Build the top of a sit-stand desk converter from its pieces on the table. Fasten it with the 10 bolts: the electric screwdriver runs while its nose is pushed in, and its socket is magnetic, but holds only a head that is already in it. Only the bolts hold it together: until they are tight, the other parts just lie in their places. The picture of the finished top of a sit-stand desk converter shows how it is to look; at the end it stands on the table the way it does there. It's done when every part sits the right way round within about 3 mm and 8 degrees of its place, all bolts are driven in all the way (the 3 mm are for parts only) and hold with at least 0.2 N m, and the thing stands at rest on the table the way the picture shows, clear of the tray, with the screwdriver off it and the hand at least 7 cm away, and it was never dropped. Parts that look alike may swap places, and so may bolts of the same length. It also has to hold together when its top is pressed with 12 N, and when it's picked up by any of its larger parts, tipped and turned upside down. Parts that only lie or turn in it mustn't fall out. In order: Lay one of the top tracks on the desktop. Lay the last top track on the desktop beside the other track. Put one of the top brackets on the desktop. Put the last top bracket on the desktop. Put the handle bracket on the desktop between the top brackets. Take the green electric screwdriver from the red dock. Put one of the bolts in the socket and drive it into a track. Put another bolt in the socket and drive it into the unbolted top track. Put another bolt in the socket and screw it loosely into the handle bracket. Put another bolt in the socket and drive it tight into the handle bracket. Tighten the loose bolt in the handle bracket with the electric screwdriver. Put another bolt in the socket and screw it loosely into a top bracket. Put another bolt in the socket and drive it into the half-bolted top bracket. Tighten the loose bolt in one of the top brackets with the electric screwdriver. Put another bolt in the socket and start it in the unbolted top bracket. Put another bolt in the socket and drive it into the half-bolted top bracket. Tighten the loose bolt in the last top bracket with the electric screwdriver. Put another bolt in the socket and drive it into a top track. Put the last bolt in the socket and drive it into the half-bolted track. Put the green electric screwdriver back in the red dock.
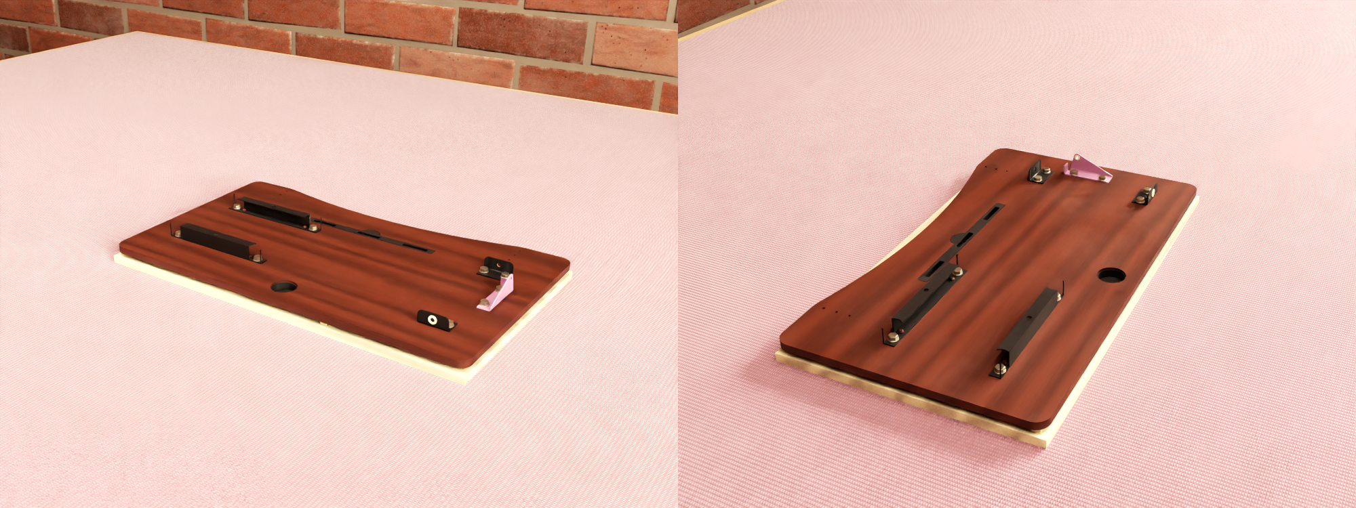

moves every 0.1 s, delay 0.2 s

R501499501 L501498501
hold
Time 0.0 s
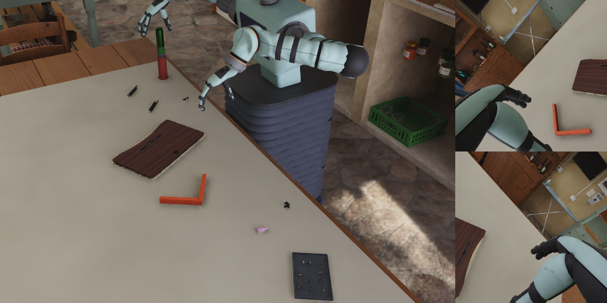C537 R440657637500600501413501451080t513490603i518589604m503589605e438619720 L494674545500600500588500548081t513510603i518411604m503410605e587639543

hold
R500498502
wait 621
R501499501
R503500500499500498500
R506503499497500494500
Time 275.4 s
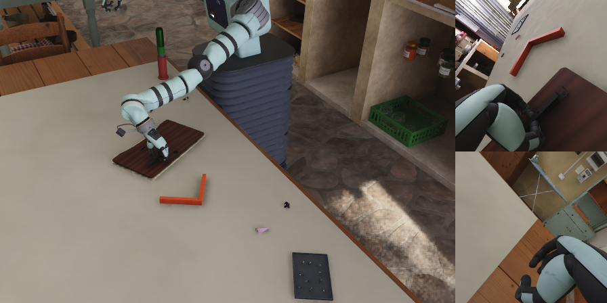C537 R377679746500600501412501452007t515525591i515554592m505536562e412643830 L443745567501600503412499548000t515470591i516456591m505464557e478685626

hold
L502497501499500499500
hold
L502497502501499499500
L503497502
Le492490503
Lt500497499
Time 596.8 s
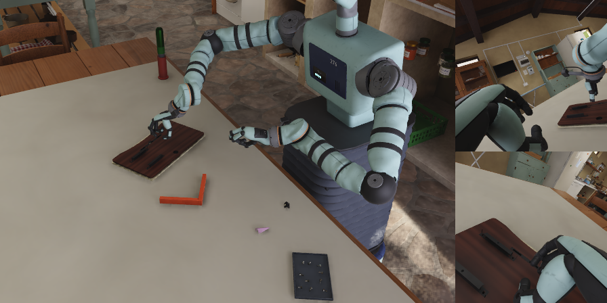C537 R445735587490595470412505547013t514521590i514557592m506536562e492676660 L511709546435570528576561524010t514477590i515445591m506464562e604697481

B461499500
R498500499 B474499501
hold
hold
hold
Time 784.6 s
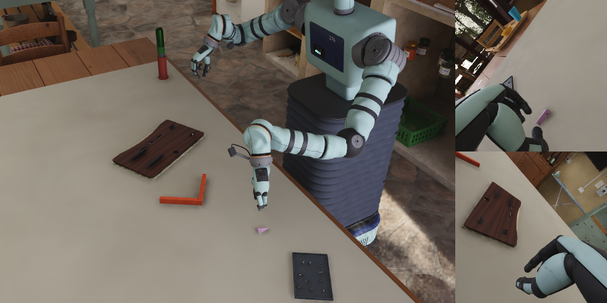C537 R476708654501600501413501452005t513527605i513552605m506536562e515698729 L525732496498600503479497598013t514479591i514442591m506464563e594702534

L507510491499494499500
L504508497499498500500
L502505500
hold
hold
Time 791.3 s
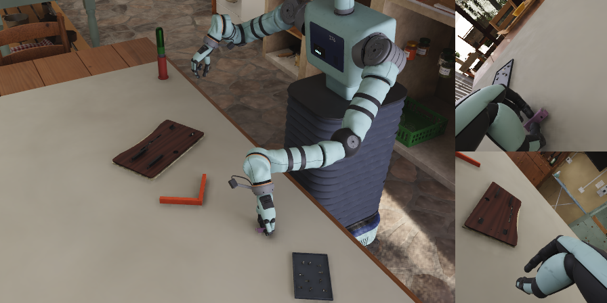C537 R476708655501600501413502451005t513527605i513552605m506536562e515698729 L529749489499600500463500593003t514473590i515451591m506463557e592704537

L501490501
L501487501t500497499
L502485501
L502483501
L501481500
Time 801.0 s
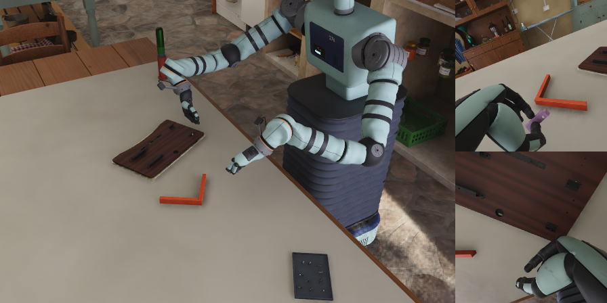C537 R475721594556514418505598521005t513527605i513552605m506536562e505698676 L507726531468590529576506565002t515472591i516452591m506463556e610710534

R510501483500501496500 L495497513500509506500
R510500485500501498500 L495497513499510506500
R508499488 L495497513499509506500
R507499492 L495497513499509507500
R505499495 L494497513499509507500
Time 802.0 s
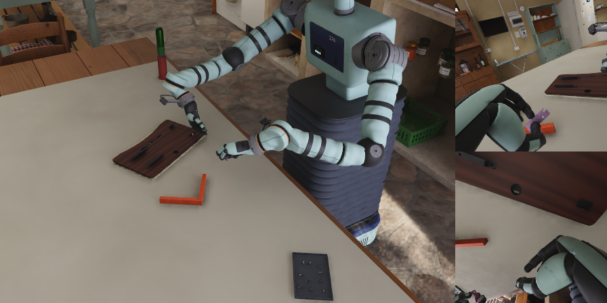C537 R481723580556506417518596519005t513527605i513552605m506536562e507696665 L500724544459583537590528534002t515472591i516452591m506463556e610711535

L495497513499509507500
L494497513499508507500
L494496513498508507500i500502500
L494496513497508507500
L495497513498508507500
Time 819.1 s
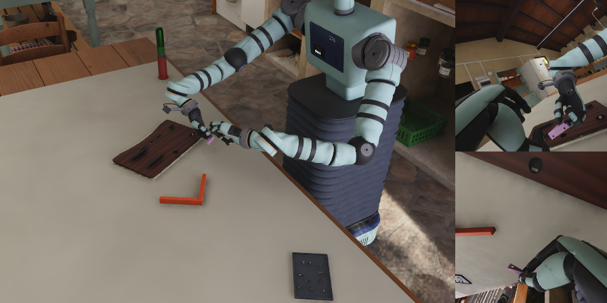C537 R486723572558498418525596515000t513534604i514544605m506537555e509693657 L494715560449570549575565487018t514482591i514439592m505463562e604711538

hold
hold
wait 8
R500498503500500502500 L500500504500499499500
R499498504500499505500 L498503509499499497500
R498498507499499508500 L495507517499498493500
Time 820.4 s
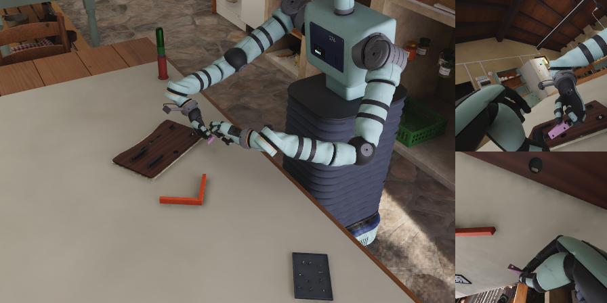C537 R486723572558498418525596515000t513534604i514544605m506537555e509693657 L494715560449570549575565487018t514482591i514439592m505463562e604711538

R496498510499499512500 L493510523499496490500
R494499512499498515500e500511513 L492513529497495487500
R494499513499498516500 L491515532497495486500
R494499513499498517500 L490516533497494486500e477503518
R494499513498497518500 L490515533496494486500
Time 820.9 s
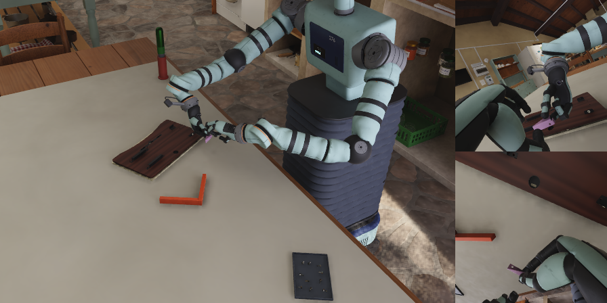C537 R484723576559509420506599515000t513534604i514544605m506537555e509697663 L490721570458579545585552490018t514482591i514439592m505463562e600709537

R494498512498496517500t501502499 L492515530496494487500
R496497510498495517500t501498501 L493515527497495488500
R496495508498494517500t501496502i502489497 L494513521498497491500i499497502
R497494506498494517500 L496512516498499494500i499497503
R497494505499493517500 Li499497503
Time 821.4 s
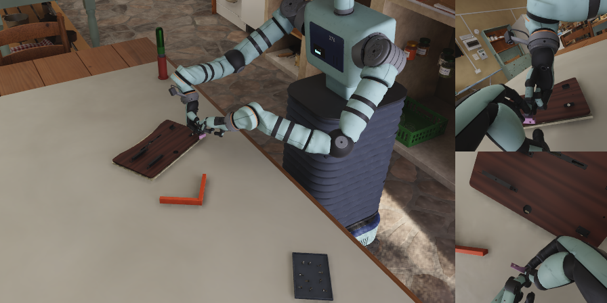C537 R479726584558527423472595512000t511545600i513551607m506538555e508702672 L486728585473589537595530498017t514482591i514441590m505463562e589711547

R497494506499493516500 L501508506499501497500i499497503
R497495508499492516500 L501506504
R496496510499492516500
R495498510499492516500i501491497
R494499511499491516500
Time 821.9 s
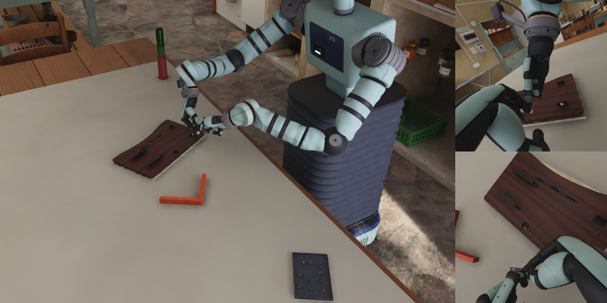C537 R476726590556543430443582504000t509543601i514549607m506538555e508704679 L484731589476591535597526499018t514482591i514439592m505463562e586711550

R494499512499490515500t502503499
R494499512500490515500i500496499 Li500501499
R494500512500490515500
R494500512500489514500 Li500501499
R494499512500489513500
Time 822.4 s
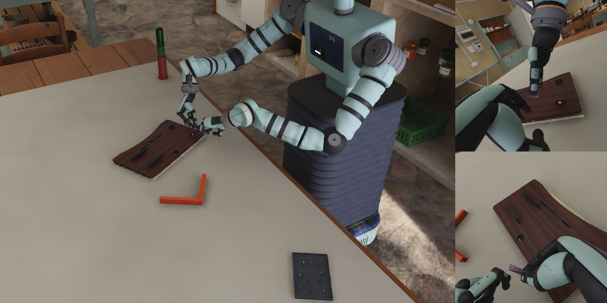C537 R472727596553559439421561491000t511537603i514545606m506538555e509706685 L484732589477591535597524499019t514482591i513438593m505463562e586711550

R494500511500489513500e502503505
R494500511501488513500
R494499511501487513500t501503499
R494499511501487513500
R494500511501487512500
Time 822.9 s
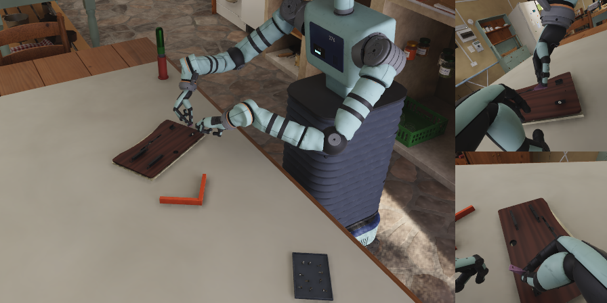C537 R467728603548572450412539472000t511537603i514545606m506538555e510707690 L484732589478591535597524499019t514482591i514439592m505463562e585711550

R494500512501487511500
R494500512501486511500
R494500511502486511500
R494500511502486510500
R494499511502485509500
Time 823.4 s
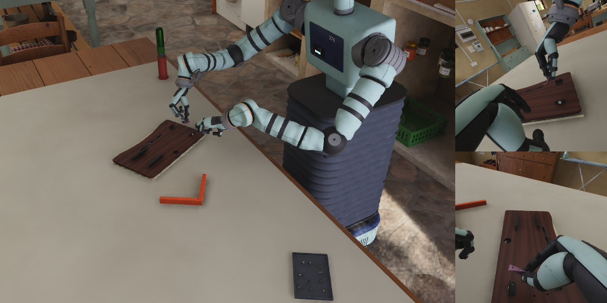C537 R463729610541583463416519450000t511537603i514545606m506538555e509706695 L484732589478591535597524499019t514482591i514439592m505463562e585711550

R494499511503485509500
R494500511503486509500
R495503510502487507500
R497506507502490505500
R498509505501493504500
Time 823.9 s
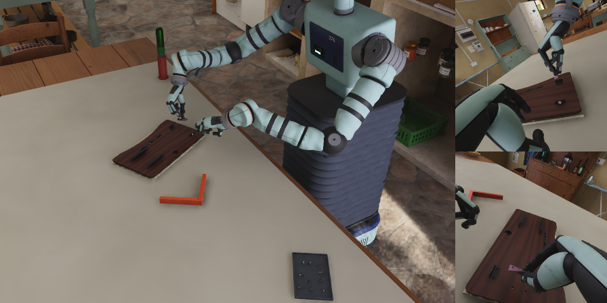C537 R459730616533592478430508429000t511537603i514545606m506538555e507704698 L484732589478591535597524499019t514482591i514439592m505463562e585711550

R500511503501496503500
R501511501
R501508500
R501504500
R501501500
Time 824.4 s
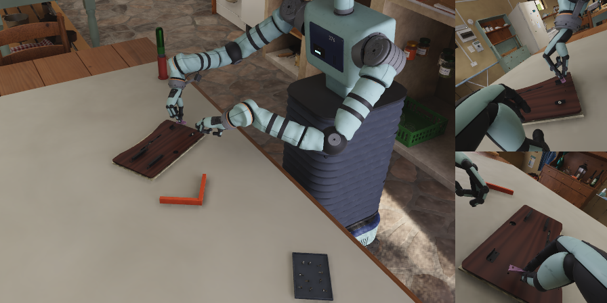C537 R457736619530594483439505421000t511537603i514545606m506538555e508705698 L484732589478591535597524499019t514482591i514439592m505463562e586711550

hold
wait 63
R502499500
R504501501500505504500
R506503501500511509500
R507504501500513512500
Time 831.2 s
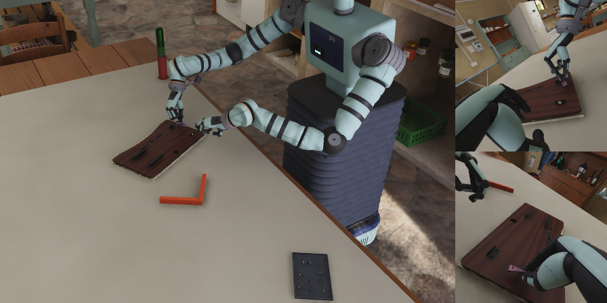C537 R457738619530594483439505421000t511537603i514545606m506538555e508705697 L484732589478591535597524499019t514482591i514439592m505463562e586711550

R507504500499513512500
R505502499499508507500
R502500499
hold
hold
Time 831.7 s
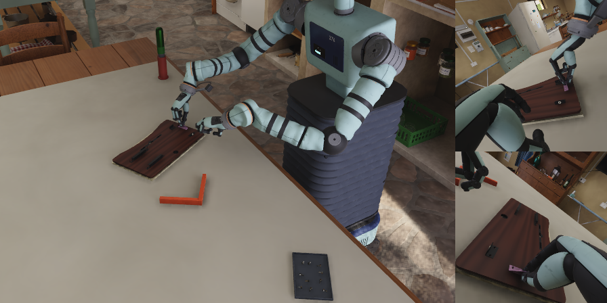C537 R459741619509597478424493435000t511537603i514545606m506538555e516712703 L484732589478591535597524499019t514482591i514439592m505463562e585711550

R501498500500500501500
hold
hold
hold
hold
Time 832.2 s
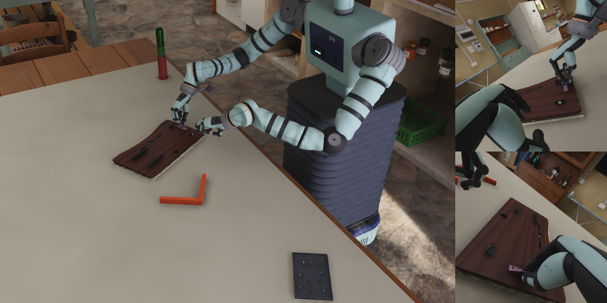C537 R459741619508597478424492436000t511537603i514545606m506538555e516713702 L484732589478591535597524499019t514482591i514439592m505463562e585711550

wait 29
R502498500500501500500
hold
R501499500
R501500500
hold
R501499500
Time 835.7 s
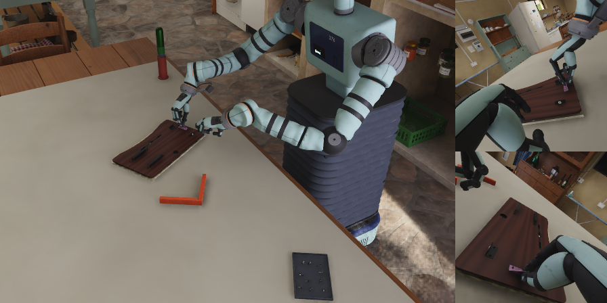C537 R459741619508597478423492436000t511537603i514545606m506538555e516713702 L484732589478591535597524499019t514482591i514439592m505463562e585711550

hold
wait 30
Rt501502499i501498499
Rt500499500i500501500
hold
Rt500498500i499502500
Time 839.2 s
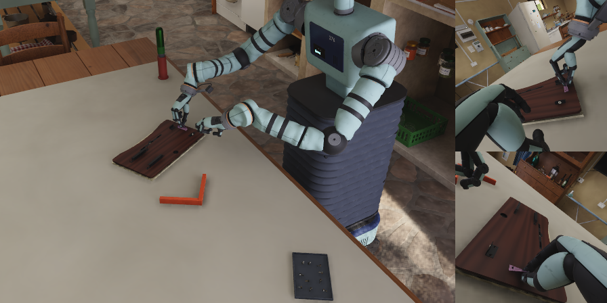C537 R459742619508597478423492436000t511537603i514545606m506538555e516713702 L484732589478591535597524499019t514482591i514439592m505463562e585711550

Rt500498500
hold
Ri500502500m500500501
Rt501498501i500501500m500500502
Rt502498501m500501503
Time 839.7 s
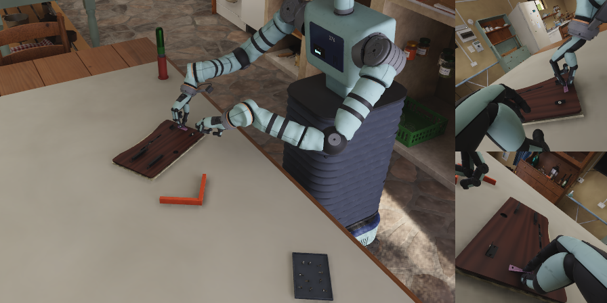C537 R459742619508597478423492436000t511534603i513548606m506538556e516713702 L484732589478591535597524499019t514482591i514439592m505463562e585711550

Rt502498501m500499505
Ri500499500
R501498500t501495500i500503499m500499503
R501496500t500495500
R501493501
R500489502m499500501
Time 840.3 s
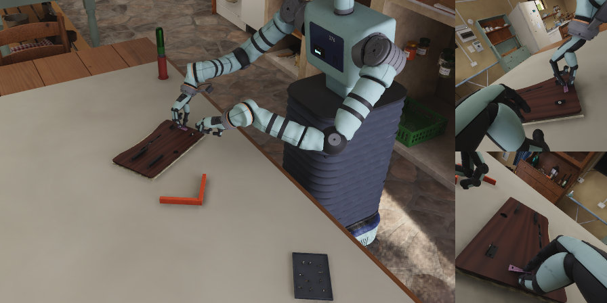C537 R459741619508597478423492436000t513530604i513549605m506537561e516713702 L484732589478591535597524499019t514482591i514439592m505463562e585711550

R498486503
R497483504
R497483505
R497487505
R498491504
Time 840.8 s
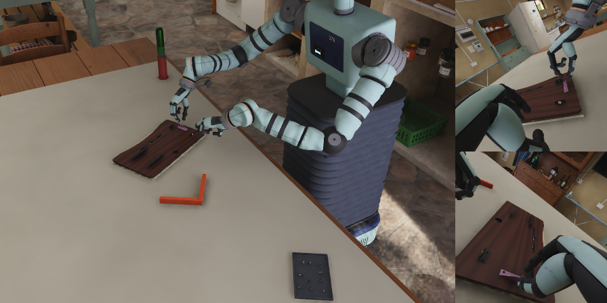C537 R458735620508597478423492436003t513528604i513551605m505537562e514711703 L484732589478591535597524499019t514482591i514439592m505463562e585711550

Re500500497
hold
hold
hold
hold
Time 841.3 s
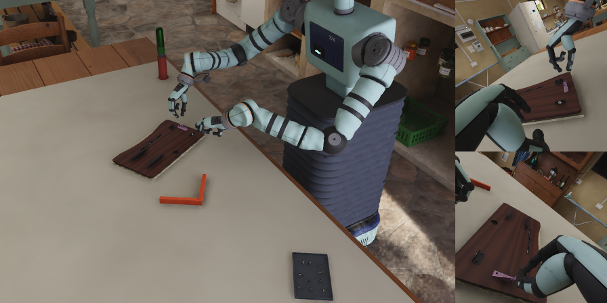C537 R456733622508597478423492436004t513528604i514551605m505537562e513710704 L484732589478591535597524499019t514482591i514439592m505463562e586711550

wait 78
Ri499501501
Rt506502500i500502500m500500501
Rt525512496i501505497m500503508
Rt539526486i503511490m499512517
Rt536539473i504512486m499523525
Rt519540467i504512489m499525521
Rt504530474
Ri502504496m500513505
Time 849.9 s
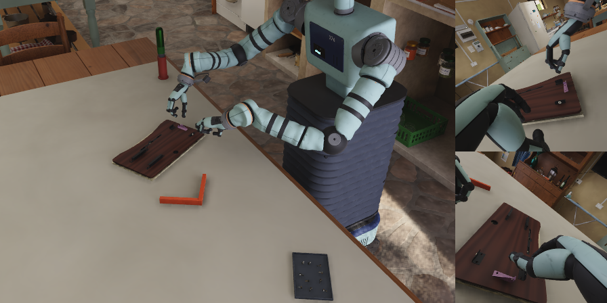C537 R456733622508597478423492436000t552550593i516560596m504547580e513710704 L484732589478591535597524499019t514482591i514439592m505463562e586711550

Rt496506496m500508502
Rt497502500
Rt498501500i500501500
hold
R501497501501500500500
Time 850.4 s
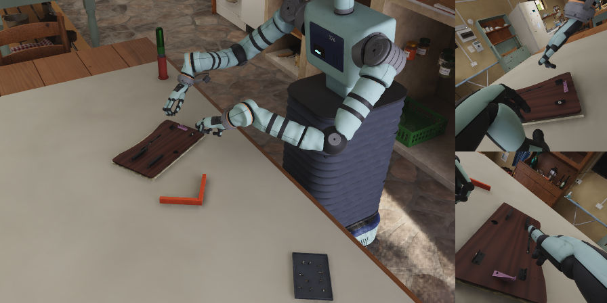C537 R456733622508597478423492436000t555579568i519567588m504570593e513710704 L484732589478591535597524499019t514482591i514439592m505463562e586711550

R499496506502500502500
R497495512504499504500
R493493521507498506500
R490490528510498509500
R487488535513497511500
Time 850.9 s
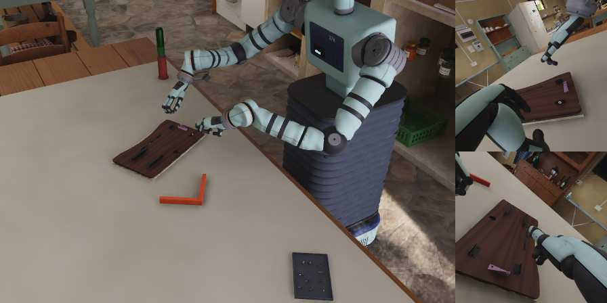C537 R455731626504598483424492435000t554580567i519568588m504570593e513709706 L484732589478591535597524499019t514482591i514439592m505463562e586711550

R486487539515497511500
R486487541515497511500
R486487541515497512500
R486488541516497512500
R486488540516497511500
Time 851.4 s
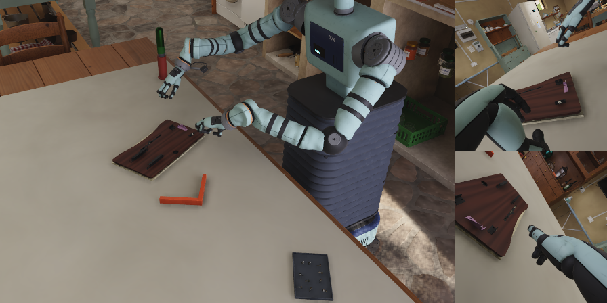C537 R446726647484598508430494429000t554580567i519568588m504570593e511702717 L484732589478591535597524499019t514482591i514439592m505463562e586711550

R485488540516497510500
R485488541516497511500
R486487540516497511500e504489517
R486487540516498511500
R486488541517498511500
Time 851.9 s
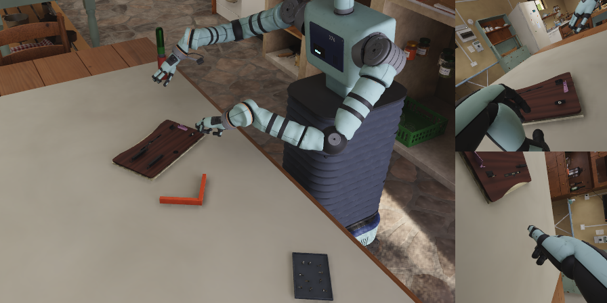C537 R436719671462586534435502424000t554580567i519568588m504570593e512693730 L484732589478591535597524499019t514482591i514439592m505463562e586711550

R486488541517498510500
R486488541516498510500
R486489541516498510500
R488490540514499508500
R491492537512499507500
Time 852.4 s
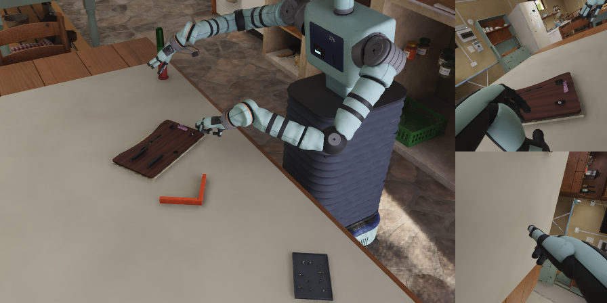C537 R427713694445563555437513423000t554580567i519568588m504570593e516686740 L484732589478591535597524499019t514482591i514439592m505463562e585711550

R494494531508499505500
R497495524505500503500
R500496516
R501497509
R502498504
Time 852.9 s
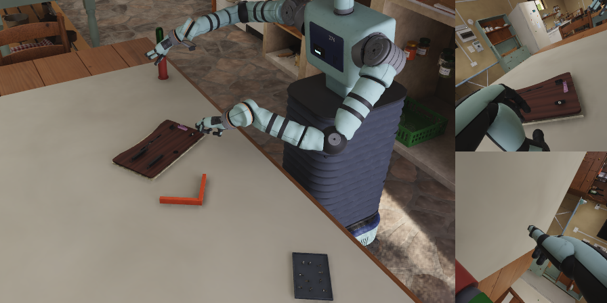C537 R422710712439548564437519425000t554580567i519568588m504570593e520679747 L484732589478591535597524499019t514482591i514439592m505463562e585711550

hold
hold
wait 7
R501498502
R501498506
R502498512
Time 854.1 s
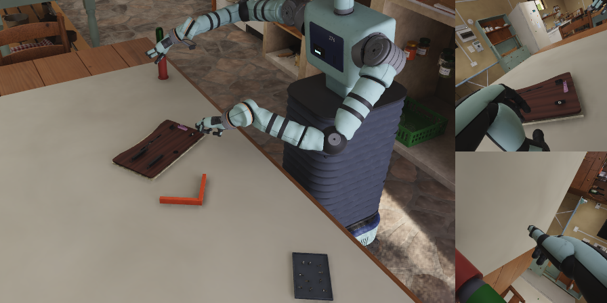C537 R423710714439548564436519425000t554580567i519568588m504570593e521678748 L484732589478591535597524499019t514482591i514439592m505463562e585711550

R503498519
R503498523
R502498525
R502498524
R503498521
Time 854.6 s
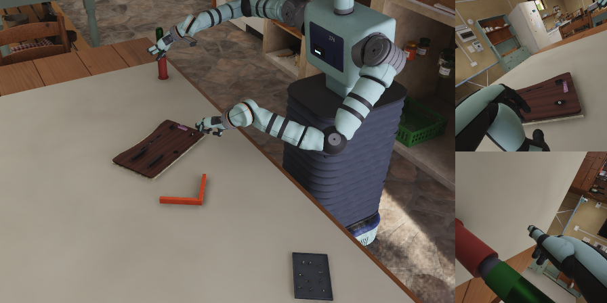C537 R423710723439548564437519425000t554580567i519568588m504570593e524674752 L484732589478591535597524499019t514482591i514439592m505463562e585711550

R503497516
R504498512
R505497509
R506496507
R507497505
